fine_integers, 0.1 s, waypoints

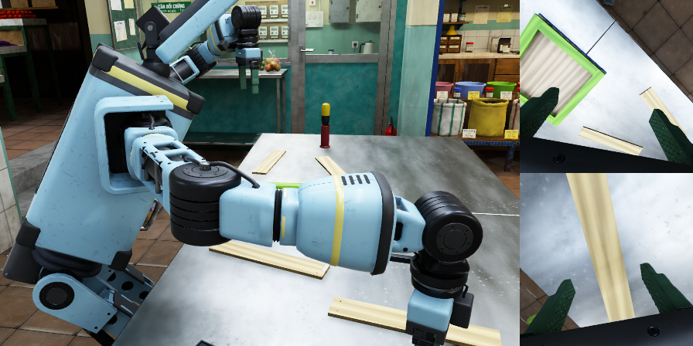R 387 -732 107, 0 0 -100, 78 63 0, 80. L 428 184 365, 0 -1 -100, 0 100 -1, 110. Base. Camera 17 -1109 563, 30 89 -34, 94 -33 -3
38668,-73223,10740,13472,28361,11,8006,42815,18436,36482,30,-31406,100,11000,0,0,0

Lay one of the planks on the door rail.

38671,-73179,10768,13313,28421,-13,7607,42792,18427,36515,35,-31410,115,11000,-1,-8,0
